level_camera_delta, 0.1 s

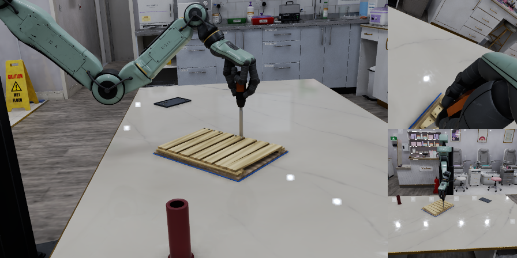R 134 272 1164, 4 100 1, 88 -3 -47, 18, tips 19 36 148, 31 70 149, 6 76 149, -13 52 68. Base. Camera 445, -2 32 95, 100 5 0

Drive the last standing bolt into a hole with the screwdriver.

R499505499500500500485t503538484i497483493m501478489r500500500 B500500500
